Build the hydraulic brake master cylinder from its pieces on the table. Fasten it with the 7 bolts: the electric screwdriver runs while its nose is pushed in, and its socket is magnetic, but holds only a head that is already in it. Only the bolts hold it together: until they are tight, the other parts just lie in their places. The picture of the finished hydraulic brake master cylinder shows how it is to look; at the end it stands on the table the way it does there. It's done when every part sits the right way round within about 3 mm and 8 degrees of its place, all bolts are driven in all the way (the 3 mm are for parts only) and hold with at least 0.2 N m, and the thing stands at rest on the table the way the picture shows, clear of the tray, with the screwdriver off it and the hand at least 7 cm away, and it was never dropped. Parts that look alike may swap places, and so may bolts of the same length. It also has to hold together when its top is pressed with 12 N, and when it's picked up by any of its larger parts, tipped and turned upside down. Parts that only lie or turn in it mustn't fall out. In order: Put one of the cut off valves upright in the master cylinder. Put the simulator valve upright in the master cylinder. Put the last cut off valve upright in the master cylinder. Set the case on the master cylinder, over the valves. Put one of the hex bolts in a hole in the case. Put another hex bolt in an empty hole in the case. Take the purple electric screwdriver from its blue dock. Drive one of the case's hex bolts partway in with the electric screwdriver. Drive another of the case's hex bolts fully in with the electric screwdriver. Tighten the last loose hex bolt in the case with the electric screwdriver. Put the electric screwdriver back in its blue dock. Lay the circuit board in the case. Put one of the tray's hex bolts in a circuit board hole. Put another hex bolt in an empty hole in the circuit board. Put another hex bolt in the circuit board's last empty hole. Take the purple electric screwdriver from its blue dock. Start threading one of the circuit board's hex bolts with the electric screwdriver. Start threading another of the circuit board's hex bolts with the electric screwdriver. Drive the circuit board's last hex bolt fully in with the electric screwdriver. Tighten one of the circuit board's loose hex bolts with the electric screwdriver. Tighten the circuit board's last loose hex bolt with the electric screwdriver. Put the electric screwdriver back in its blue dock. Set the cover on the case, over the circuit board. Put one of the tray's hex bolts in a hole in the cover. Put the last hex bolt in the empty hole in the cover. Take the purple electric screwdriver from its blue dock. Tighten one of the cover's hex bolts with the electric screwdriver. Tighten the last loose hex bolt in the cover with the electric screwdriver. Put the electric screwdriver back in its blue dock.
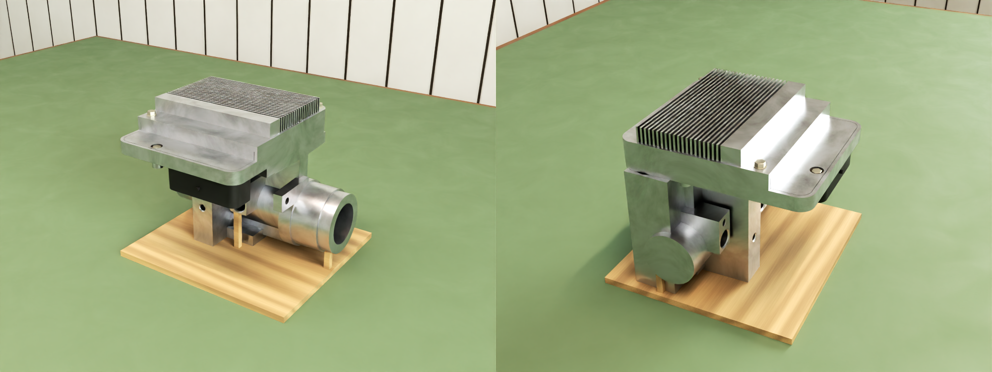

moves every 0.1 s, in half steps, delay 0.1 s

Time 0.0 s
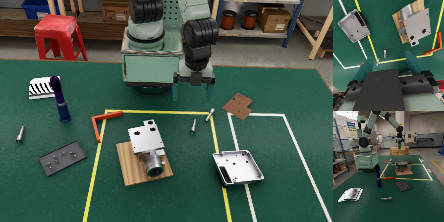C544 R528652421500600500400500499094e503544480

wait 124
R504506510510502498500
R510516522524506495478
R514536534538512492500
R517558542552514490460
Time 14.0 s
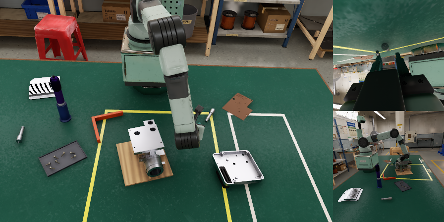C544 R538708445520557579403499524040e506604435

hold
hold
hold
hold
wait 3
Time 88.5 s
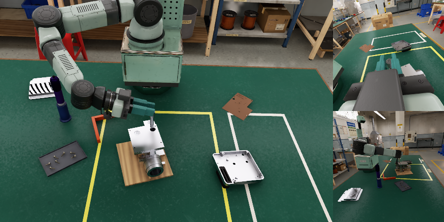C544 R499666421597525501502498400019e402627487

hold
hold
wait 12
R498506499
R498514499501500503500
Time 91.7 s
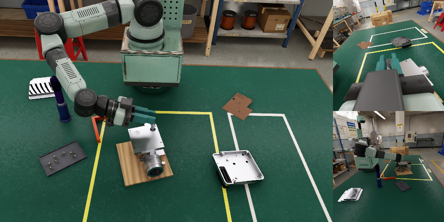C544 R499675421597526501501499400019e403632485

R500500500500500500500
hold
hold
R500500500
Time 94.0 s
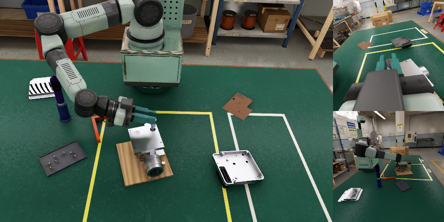C544 R500675421597525501501499400019e403633485

R497502503
R496500500
R496500498
R497502497
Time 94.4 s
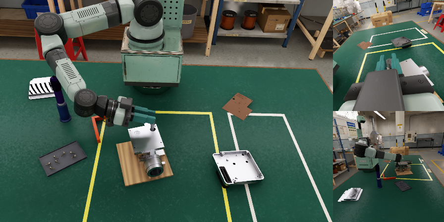C544 R499675421597525501501499400019e403633486

R500502496
R503500497
R504500500
R504502502
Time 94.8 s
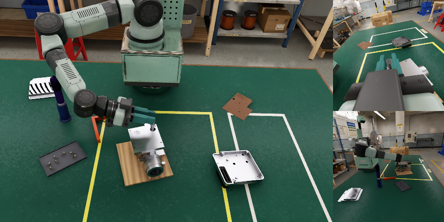C544 R499675420597526501502499400019e403633485

R499502502
R499500502
R499500502
hold
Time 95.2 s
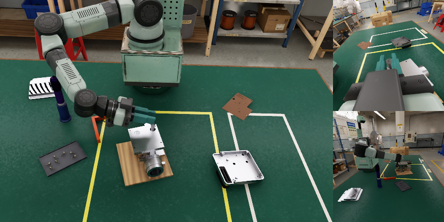C544 R499675421597526501501499400019e403633486

hold
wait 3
Re501486494
hold
hold
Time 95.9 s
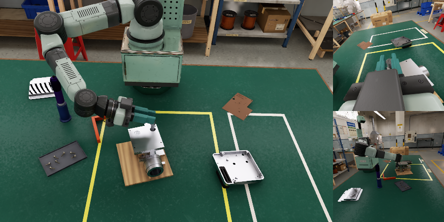C544 R499675421597526501502499400019e403631485

hold
R498502504
R497502503
hold
R497502497
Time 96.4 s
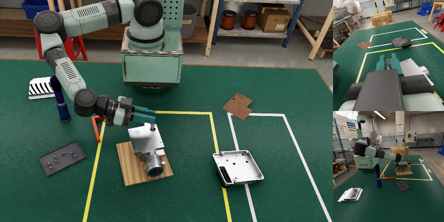C544 R499675421597525501501498400019e403631485

R500502496
R502502494
R505502498
R504502500
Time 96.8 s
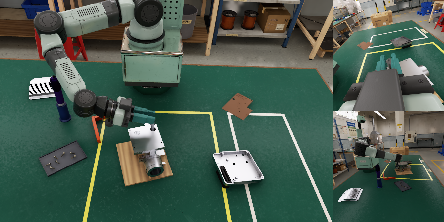C544 R499675420597526501502499400019e403631485

R503500503
R502502505
R498500506
hold
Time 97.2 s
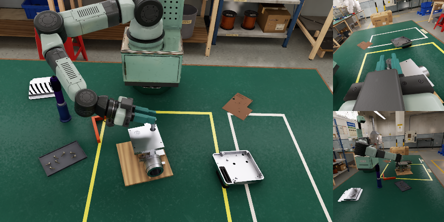C544 R500675421597526501501499400019e403631485

R498502499
R499502497
R499500497
hold
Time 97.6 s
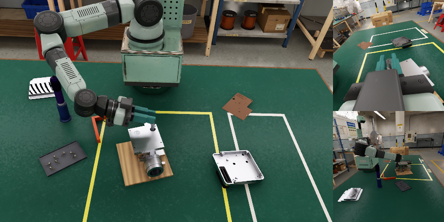C544 R499675421597525501502499400019e403631485

hold
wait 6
R501502498
R499502497
R498500495
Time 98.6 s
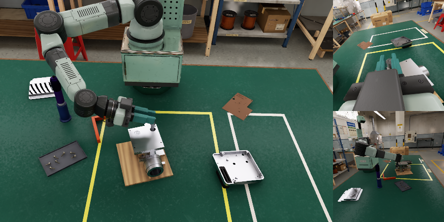C544 R499675421597526501502499400019e403631485

R502500496
R505502498
R505502504
R502500505
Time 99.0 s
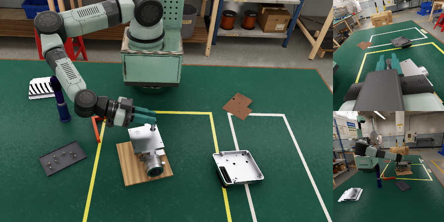C544 R500675420597526501501499400019e403631484

R499500506
R496500505
R495500502
R494502498
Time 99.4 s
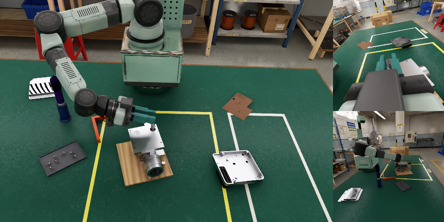C544 R499675421597526501501498400019e403631485

R495502496
R500500496
hold
R504500500
